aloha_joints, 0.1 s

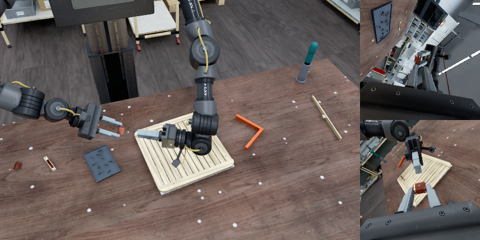R joints 62 41 -102 107 -12 -3 -99, 462 -54 188, 17 82 -54, 85 -40 -34, 31. L joints 57 8 -100 29 -41 90 -56, 499 23 181, -40 -92 7, 35 -8 93, 13. Torso joints 865. Base. Camera 1188 -61 1007, -64 21 -74, 30 95 1
[0.994, 0.135, -1.753, 0.514, -0.715, 1.569, -0.973, 0.12, 1.076, 0.722, -1.784, 1.876, -0.201, -0.058, -1.733, 0.29, 0.865, 0.000, 0.000, 0.000]

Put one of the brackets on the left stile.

[0.975, 0.139, -1.675, 0.584, -0.770, 1.478, -1.016, 0.12, 1.076, 0.721, -1.784, 1.876, -0.202, -0.060, -1.733, 0.19, 0.865, 0.000, 0.000, 0.000]
